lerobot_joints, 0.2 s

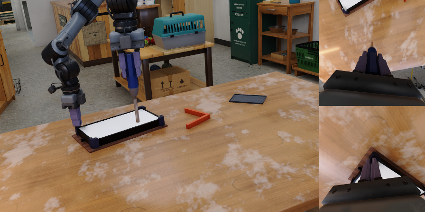R joints 51 1 -77 45 -65 -33 -15, 487 -12 62, 1 1 -100, -69 -72 -1, 5. L joints 107 62 -125 118 -70 -2 -161, 400 340 306, 0 1 -100, -83 56 0, 30. Torso joints 573. Base. Camera 867 1295 583, -47 -81 -35, -84 53 -10
{"right_j1.pos": 50.9, "right_j2.pos": 0.9, "right_j3.pos": -77.4, "right_j4.pos": 44.9, "right_j5.pos": -65.5, "right_j6.pos": -33.2, "right_j7.pos": -14.7, "right_grip.pos": 5, "left_j1.pos": 107.4, "left_j2.pos": 61.9, "left_j3.pos": -124.6, "left_j4.pos": 117.7, "left_j5.pos": -69.5, "left_j6.pos": -1.8, "left_j7.pos": -160.9, "left_grip.pos": 32, "t1.pos": 573.1, "forward.pos": 0.0, "left.pos": 0.0, "turn_left.pos": 0.0}

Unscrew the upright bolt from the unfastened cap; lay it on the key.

{"right_j1.pos": 50.9, "right_j2.pos": 0.9, "right_j3.pos": -77.4, "right_j4.pos": 44.8, "right_j5.pos": -65.5, "right_j6.pos": -33.2, "right_j7.pos": -14.8, "right_grip.pos": 6, "left_j1.pos": 107.6, "left_j2.pos": 61.9, "left_j3.pos": -124.5, "left_j4.pos": 117.8, "left_j5.pos": -69.6, "left_j6.pos": -1.8, "left_j7.pos": -160.9, "left_grip.pos": 0, "t1.pos": 573.2, "forward.pos": 0.0, "left.pos": 0.0, "turn_left.pos": 0.0}
